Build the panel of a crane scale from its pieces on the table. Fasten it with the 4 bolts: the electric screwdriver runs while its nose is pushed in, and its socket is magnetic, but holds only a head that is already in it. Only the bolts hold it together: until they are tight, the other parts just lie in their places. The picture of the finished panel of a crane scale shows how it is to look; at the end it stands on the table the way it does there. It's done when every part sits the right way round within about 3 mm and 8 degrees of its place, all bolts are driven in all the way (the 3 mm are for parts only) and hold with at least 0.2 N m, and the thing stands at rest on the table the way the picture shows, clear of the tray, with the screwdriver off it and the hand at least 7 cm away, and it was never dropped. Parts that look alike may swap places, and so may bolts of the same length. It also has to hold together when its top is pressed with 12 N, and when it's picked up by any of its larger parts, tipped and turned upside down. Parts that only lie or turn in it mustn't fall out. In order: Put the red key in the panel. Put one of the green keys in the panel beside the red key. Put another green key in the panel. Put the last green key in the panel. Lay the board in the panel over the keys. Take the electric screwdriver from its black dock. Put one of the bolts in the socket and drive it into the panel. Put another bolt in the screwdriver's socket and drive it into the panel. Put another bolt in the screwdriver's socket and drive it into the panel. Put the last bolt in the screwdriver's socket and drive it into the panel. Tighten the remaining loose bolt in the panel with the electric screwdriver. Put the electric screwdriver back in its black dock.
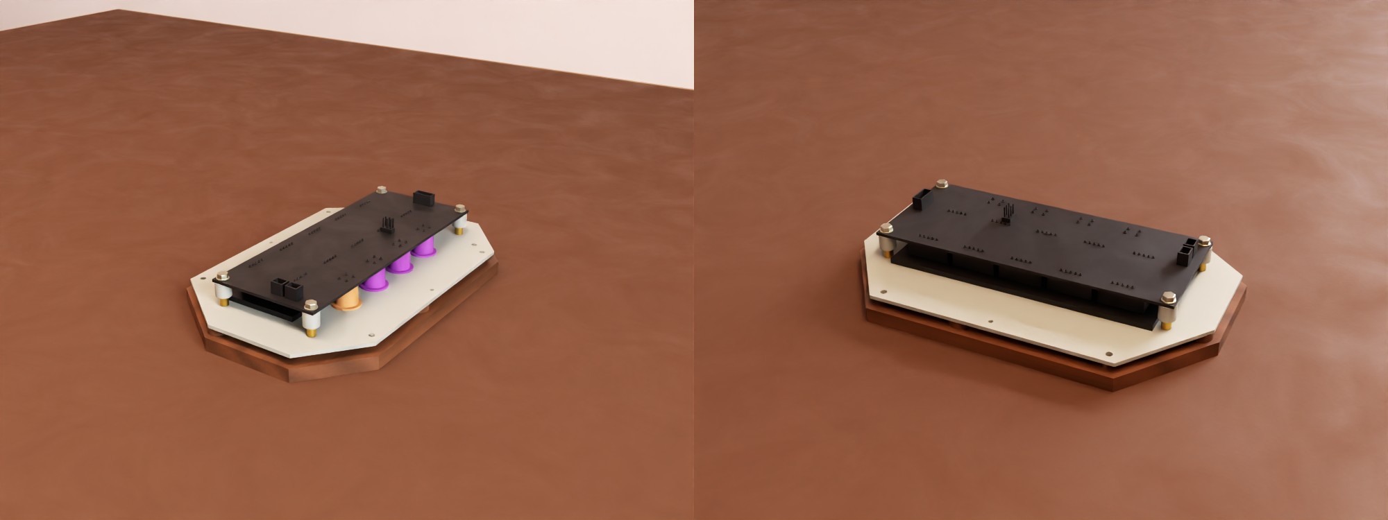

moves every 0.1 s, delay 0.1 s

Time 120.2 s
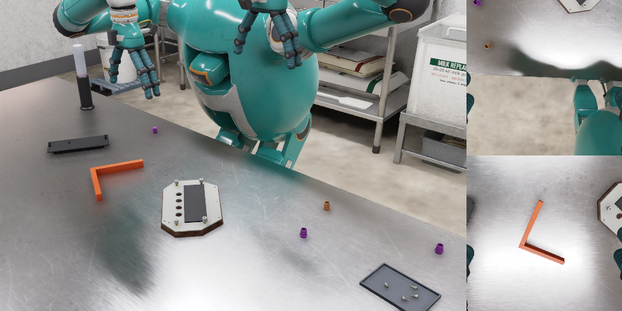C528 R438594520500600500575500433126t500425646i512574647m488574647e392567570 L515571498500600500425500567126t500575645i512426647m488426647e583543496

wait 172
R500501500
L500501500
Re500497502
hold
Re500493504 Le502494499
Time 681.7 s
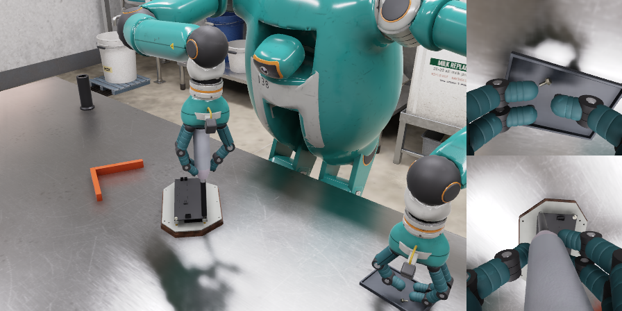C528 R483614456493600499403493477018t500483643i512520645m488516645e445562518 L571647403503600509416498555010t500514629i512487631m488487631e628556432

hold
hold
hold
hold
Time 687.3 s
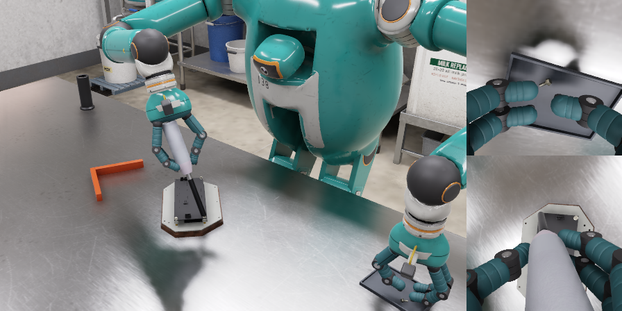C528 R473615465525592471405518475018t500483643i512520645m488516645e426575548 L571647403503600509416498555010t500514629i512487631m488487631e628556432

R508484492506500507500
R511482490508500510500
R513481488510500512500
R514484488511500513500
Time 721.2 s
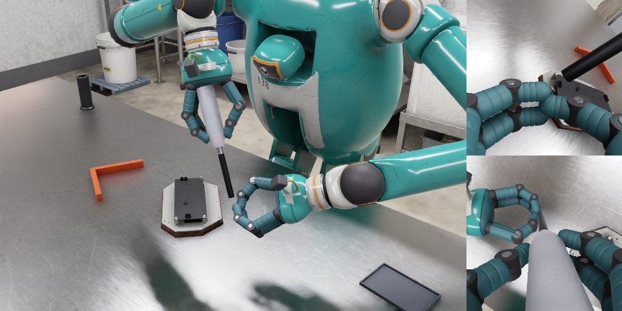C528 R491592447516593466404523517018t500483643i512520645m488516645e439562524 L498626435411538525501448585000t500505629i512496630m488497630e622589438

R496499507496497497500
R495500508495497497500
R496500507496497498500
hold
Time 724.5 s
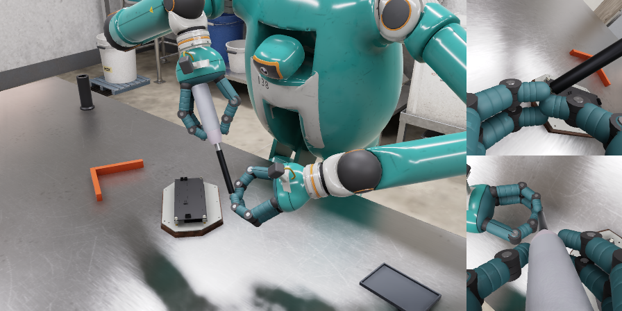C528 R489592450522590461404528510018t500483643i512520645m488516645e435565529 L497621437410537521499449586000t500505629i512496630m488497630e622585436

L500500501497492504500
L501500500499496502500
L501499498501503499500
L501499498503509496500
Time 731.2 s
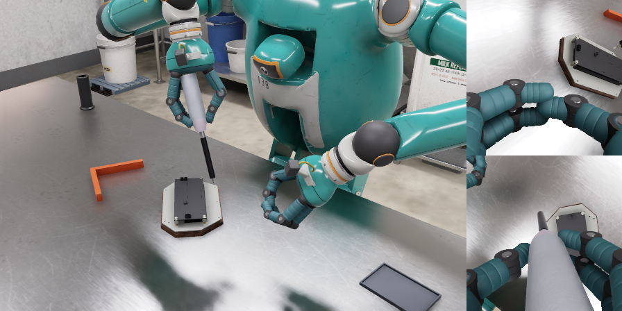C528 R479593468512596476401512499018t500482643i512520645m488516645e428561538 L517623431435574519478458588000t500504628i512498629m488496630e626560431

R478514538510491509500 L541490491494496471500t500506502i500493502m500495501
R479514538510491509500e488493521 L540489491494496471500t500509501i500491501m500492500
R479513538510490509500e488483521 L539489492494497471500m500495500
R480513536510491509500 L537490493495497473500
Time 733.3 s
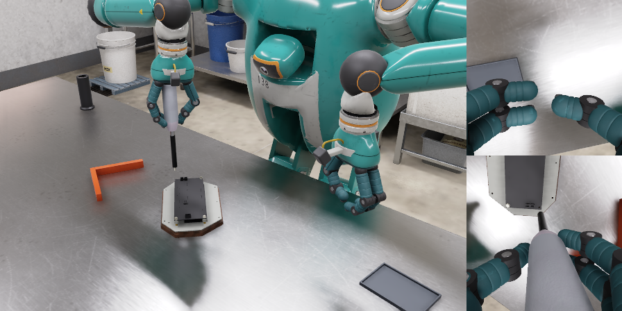C528 R464606495493600500403493477018t500482643i512520645m488516645e421557552 L547616424500600500453500588011t500515629i512487631m488487631e621548428

hold
hold
hold
hold
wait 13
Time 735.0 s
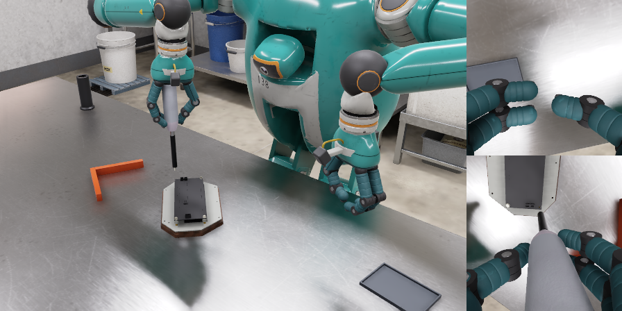C528 R464606495493600500403493477018t500482643i512520645m488516645e421557552 L547616424500600500453500588011t500515629i512487631m488487631e621548428

hold
hold
hold
hold
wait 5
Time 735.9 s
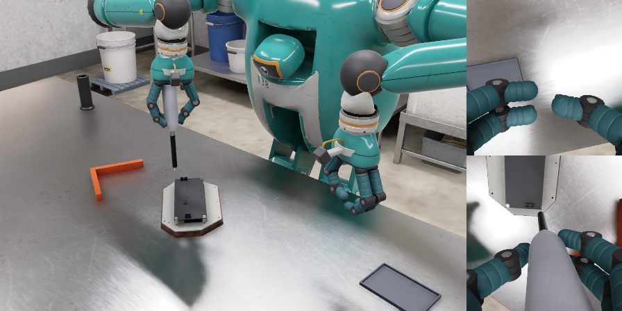C528 R464606495493600500403493477018t500482643i512520645m488516645e421557552 L547616424500600500453500588011t500515629i512487631m488487631e621548428

hold
hold
hold
hold
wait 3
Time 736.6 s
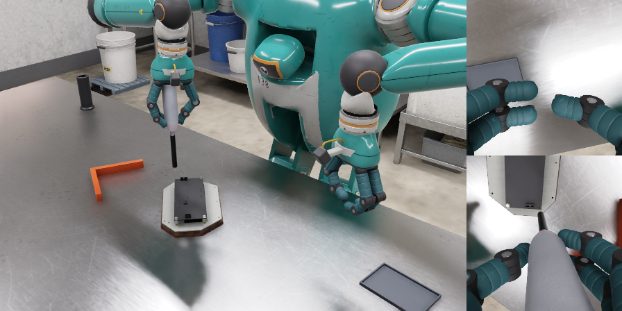C528 R464606495493600500403493477018t500482643i512520645m488516645e421557552 L547616424500600500453500588011t500515629i512487631m488487631e621548428

hold
hold
R501503499
R501507498
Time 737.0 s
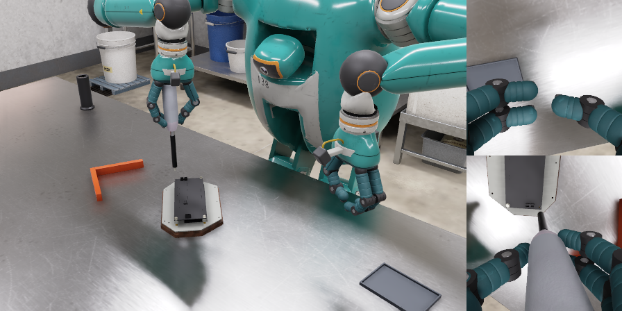C528 R464606495493600500403493477018t500482643i512520645m488516645e421557552 L547616424500600500453500588011t500515629i512487631m488487631e621548428

R501509498
R501508499499500499500
R501507499
R501505500
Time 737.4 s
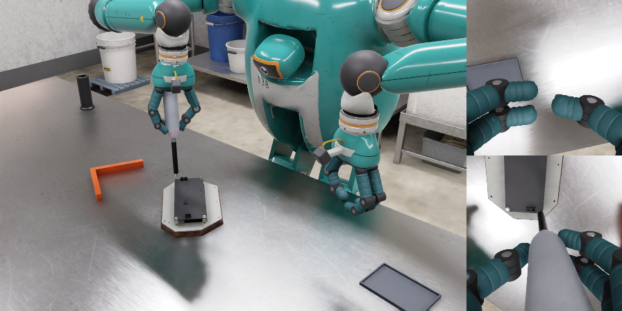C528 R464610494494600500403494477018t500482643i512520645m488516645e421559552 L547616424500600500453500588011t500515629i512487631m488487631e621548428

R501503500
hold
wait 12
R499500500
R498501500
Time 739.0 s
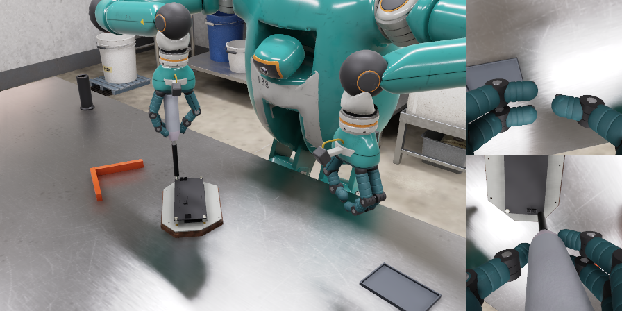C528 R465611494494600500403494477018t500482643i512520645m488516645e421560552 L547616424500600500453500588011t500515629i512487631m488487631e621548428

hold
R499502500
R500502500
R500502500
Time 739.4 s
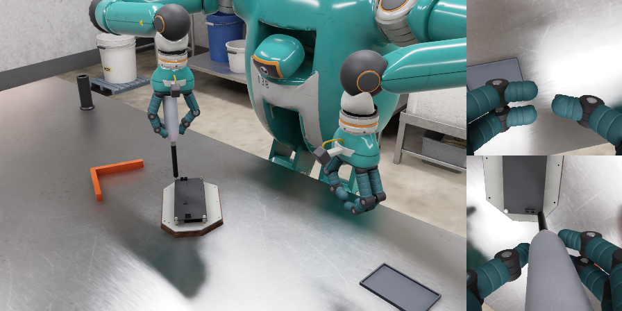C528 R464612494494600500403494477018t500482643i512520645m488516645e421561553 L547616424500600500453500588011t500515629i512487631m488487631e621548428

R501502500
R501503500
R500503500
R500499500m500482492
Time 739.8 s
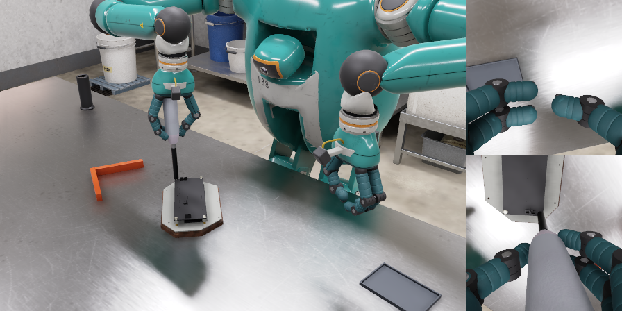C528 R464613494494600499403494477018t500483643i512520645m488516645e421561553 L547616424500600500453500588011t500515629i512487631m488487631e621548428

hold
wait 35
R500501500
R500503500
R500506501
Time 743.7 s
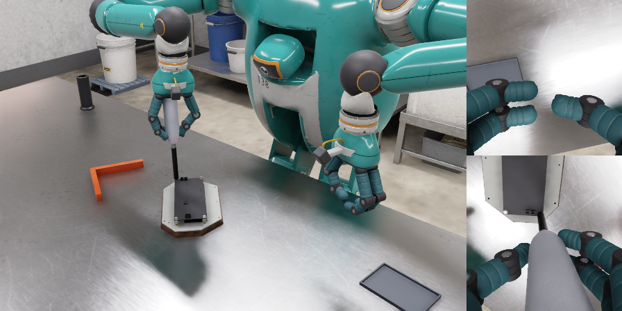C528 R464613494494600499403494477018t500483643i512520645m488516645e421561553 L547616424500600500453500588011t500515629i512487631m488487631e621548428

R500506501
Rt500526487
hold
R500504500
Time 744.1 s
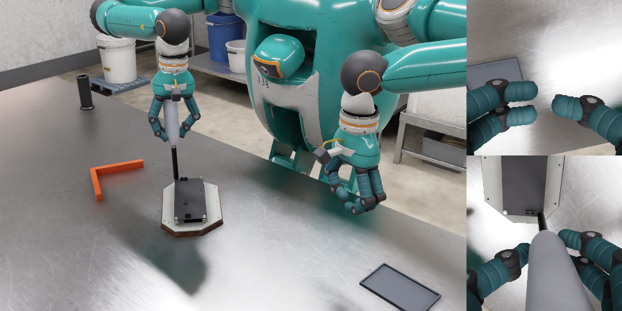C528 R464614494494600499403494477018t500483643i512520645m488516645e421561553 L547616424500600500453500588011t500515629i512487631m488487631e621548428

hold
hold
hold
hold
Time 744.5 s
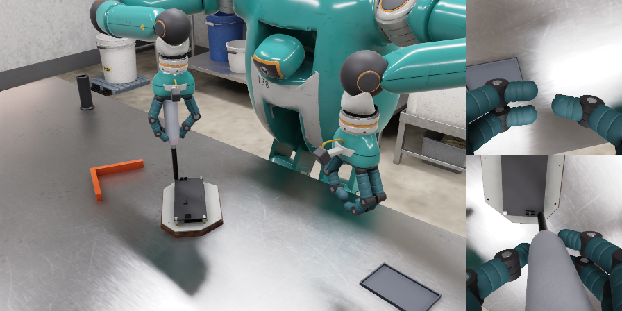C528 R464614494494600499403494477018t500483643i512520645m488516645e421562553 L547616424500600500453500588011t500515629i512487631m488487631e621548428

hold
hold
R500504501
hold
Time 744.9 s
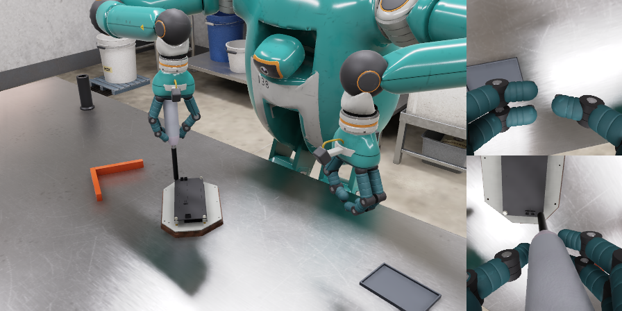C528 R464614494494600499403494477018t500483643i512520645m488516645e421562553 L547616424500600500453500588011t500515629i512487631m488487631e621548428

hold
hold
hold
hold
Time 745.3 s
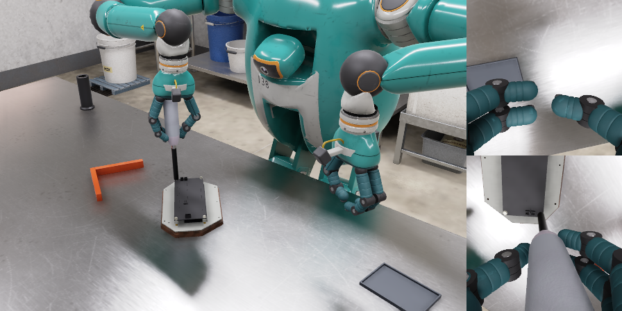C528 R464614494494600499403494477018t500483643i512520645m488516645e421562553 L547616424500600500453500588011t500515629i512487631m488487631e621548428

hold
R500504500
hold
R500504501
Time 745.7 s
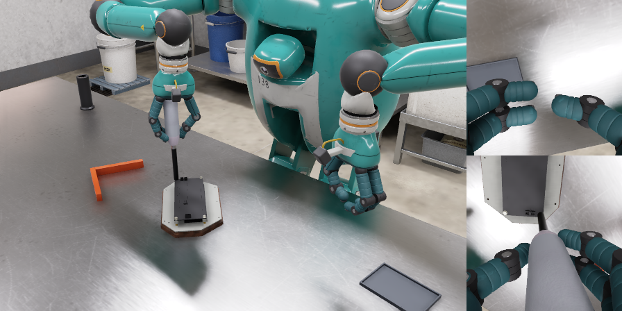C528 R464614494494600499403494477018t500483643i512520645m488516645e421562553 L547616424500600500453500588011t500515629i512487631m488487631e621548428

hold
hold
hold
R500504500
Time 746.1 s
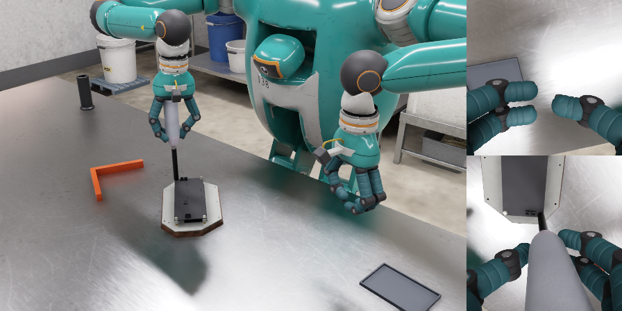C528 R464614494493600499403493477018t500483643i512520645m488516645e421562553 L547616424500600500453500588011t500515629i512487631m488487631e621548428

hold
hold
R500504501
hold
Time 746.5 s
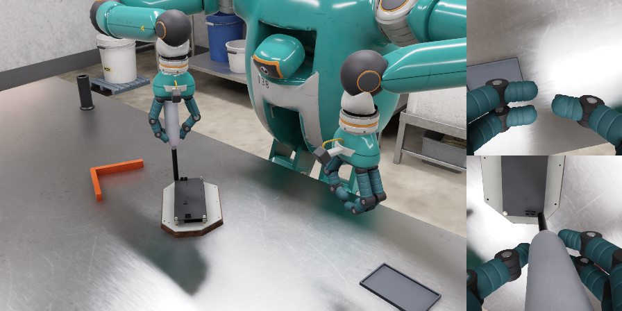C528 R464614494493600499403493477018t500483643i512520645m488516645e421562553 L547616424500600500453500588011t500515629i512487631m488487631e621548428

hold
hold
R499504501
hold
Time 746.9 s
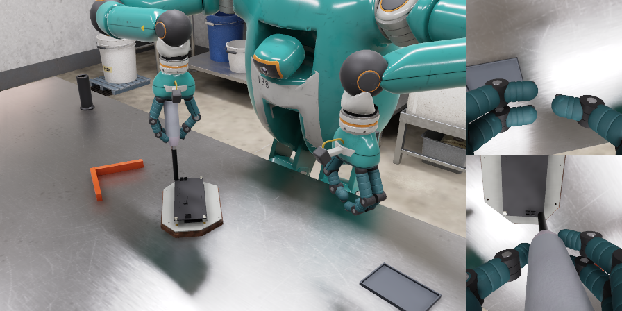C528 R464614494493600499403493476018t500483643i512520645m488516645e421562553 L547616424500600500453500588011t500515629i512487631m488487631e621548428

R500504500
R500504500
hold
hold
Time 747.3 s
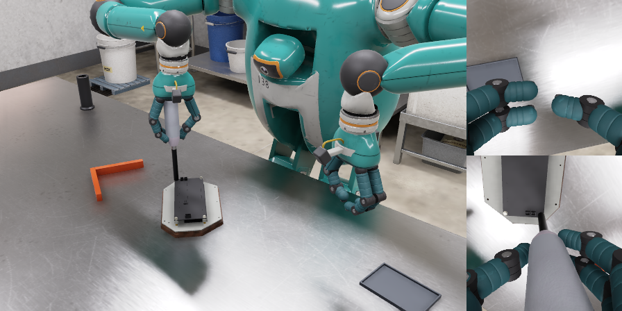C528 R464615494494600499403494477018t500483643i512520645m488516645e422562553 L547616424500600500453500588011t500515629i512487631m488487631e621548428

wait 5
R499503501
R499501501
R498499501500500499500
R496499501500500497500
R492500502499501494500
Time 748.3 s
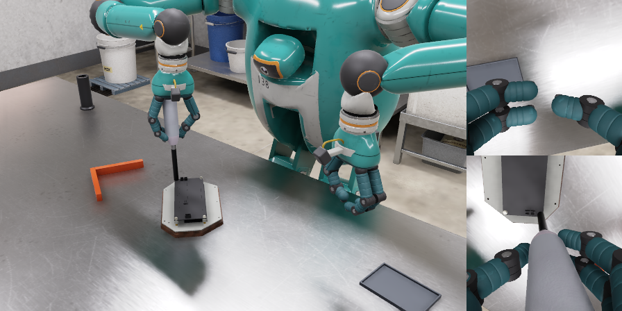C528 R464614494496600499403496477018t500482643i512520645m488516645e421562554 L547616424500600500453500588011t500515629i512487631m488487631e621548428

R487501503498501490500
R485502503498500487500
R483503504497500486500
R483505504497500485500
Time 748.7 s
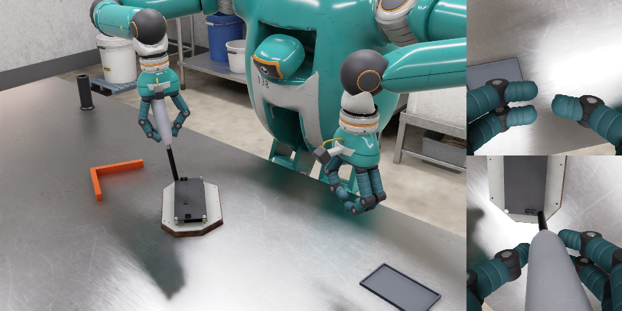C528 R457614496516599495404515477018t500482643i512520645m488516645e418563565 L547616424500600500453500588011t500515629i512487631m488487631e621548428

R483505504497500485500
R484506503497500487500
R487506503498500489500
R492504502499500492500
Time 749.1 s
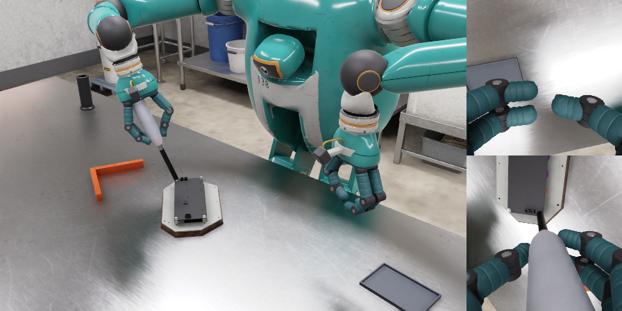C528 R452616497535593491408532476018t500483643i512520645m488516645e418566575 L547616424500600500453500588011t500515629i512487631m488487631e621548428

R495503500499500496500
R498500499
R500498500500500500500
R502493499500500502500
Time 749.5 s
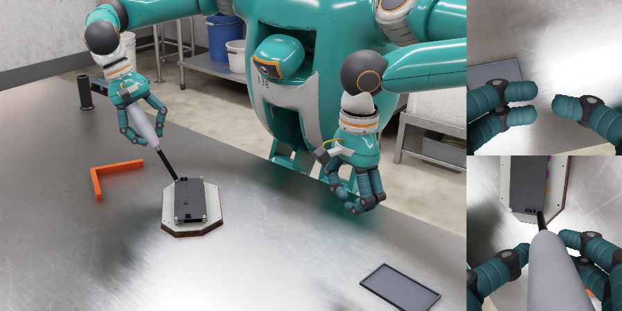C528 R451616497537592491409534476018t500483643i512520646m488516645e418567576 L547616424500600500453500588011t500515629i512487631m488487631e621548428

R504488499501500505500
R508484498502500509500
R513482497502500512500
R517483497503500514500
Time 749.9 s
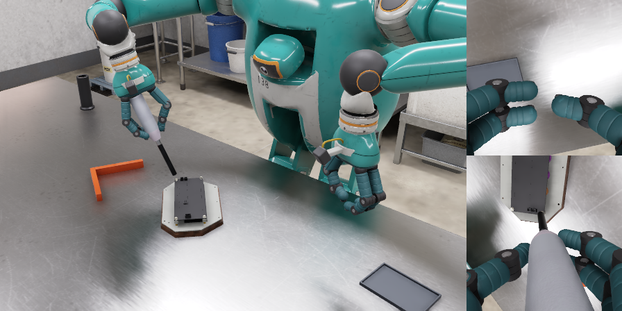C528 R454611496526596493406523476018t500482643i512520646m488516645e417563572 L547616424500600500453500588011t500515629i512487631m488487631e621548428

R519484497504500516500
R519487496503500516500
R517489495502500515500
R514493496503500513500
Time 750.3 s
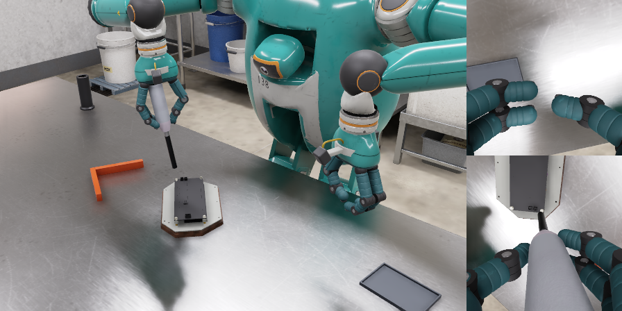C528 R461605495503600497403502477018t500482643i512520646m488516645e419557558 L547616424500600500453500588011t500515629i512487631m488487631e621548428

R511496498503500510500
R507499499501500505500
R503499500500500502500
hold
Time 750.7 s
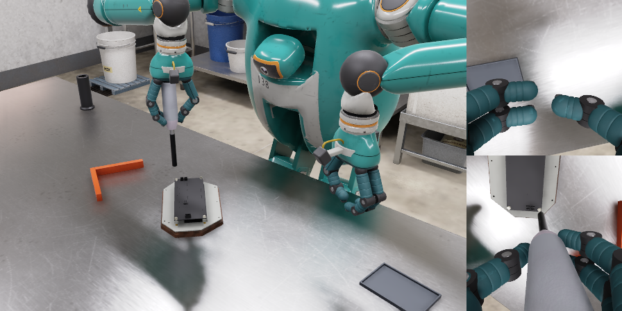C528 R464604494493600500403493477018t500482643i512520646m488516645e421556552 L547616424500600500453500588011t500515629i512487631m488487631e621548428

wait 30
Rt500526486
hold
hold
hold
hold
R506496501
R513493502e502489493
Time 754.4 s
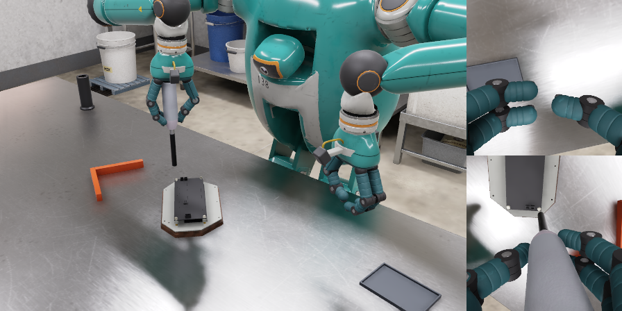C528 R464604494493600500403493477018t500482643i512520646m488516645e421556551 L547616424500600500453500588011t500515629i512487631m488487631e621548428

R525494504e504482487
R534498507
R530504506
R518508504
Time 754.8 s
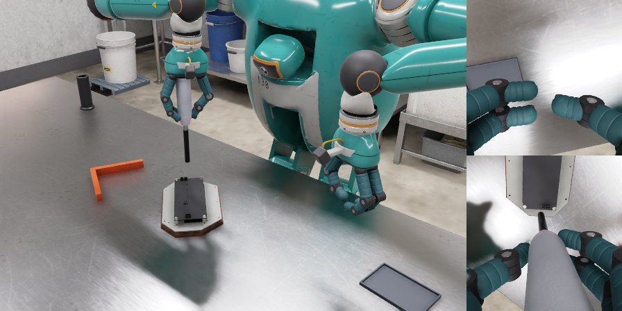C528 R477603496493600500403493477018t500482643i512520646m488516645e424552545 L547616424500600500453500588011t500515629i512487631m488487631e621548428

R508507502
hold
R500500500
hold
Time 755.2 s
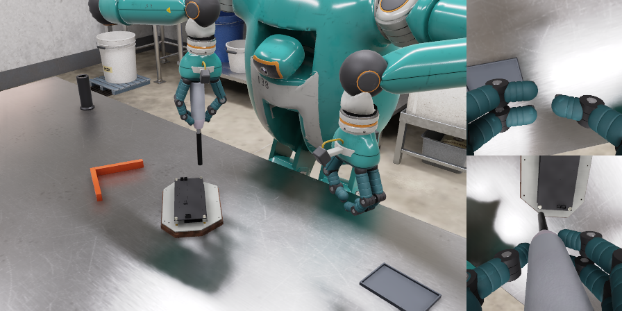C528 R479605497493600500403493477018t500482643i512520646m488516645e424553543 L547616424500600500453500588011t500515629i512487631m488487631e621548428

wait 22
R500502500
R500506499
R501510498
R501512498
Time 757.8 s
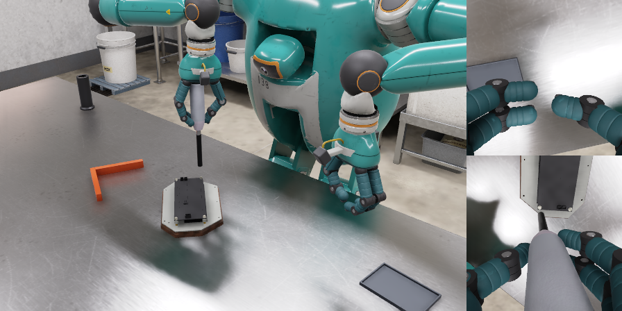C528 R479607496493600500403493477018t500482643i512520646m488516645e425555543 L547616424500600500453500588011t500515629i512487631m488487631e621548428

R501511498
R500509499
R500505499
hold
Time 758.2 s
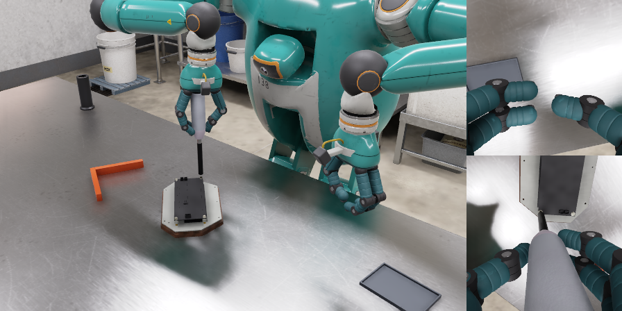C528 R479612496493600500403493477018t500482643i512520646m488516645e425558543 L547616424500600500453500588011t500515629i512487631m488487631e621548428

R500499500
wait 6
R500500499
R501501498
R502502499
